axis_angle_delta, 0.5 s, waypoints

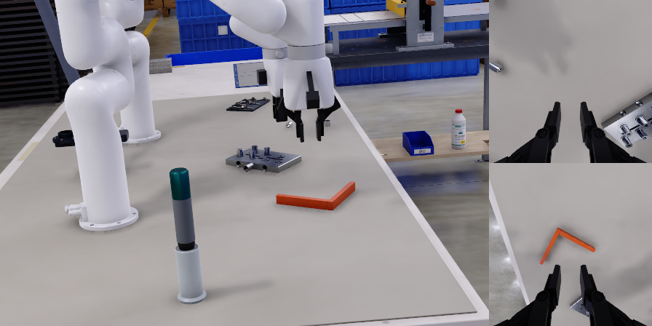R 499 -340 170, -1 0 -100, -100 1 1, 28. L 471 172 87, 0 0 -100, 12 -99 0, 28. Camera 347 -1870 588, 1 95 -30, 100 -3 -7

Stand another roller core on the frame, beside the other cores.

right position: 0.0 0.0 0.0
left position: 3.3 11.0 -0.1; rotation: 0.00 0.00 1.00 33.7
